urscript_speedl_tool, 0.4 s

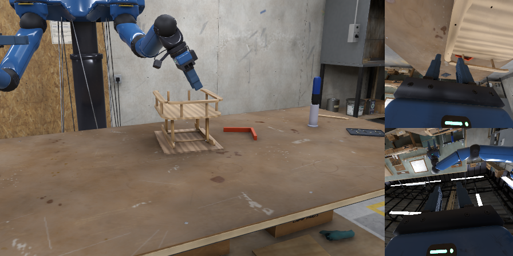R -565 5 1134, 97 -1 24, -24 0 97, 38. L 13 158 1153, 46 88 11, -23 0 97, 38. Base. Camera 406, 0 26 96, 100 0 0

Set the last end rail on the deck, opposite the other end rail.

speedl(in_tool([0.000, 0.000, 0.000, 0.00, 0.00, 0.00]), a=5) # right
rq_move(153) # right
speedl(in_tool([0.000, 0.000, 0.000, 0.00, 0.00, 0.00]), a=5) # left
rq_move(151) # left
set_base([-0.019, 0.108, 0.006])
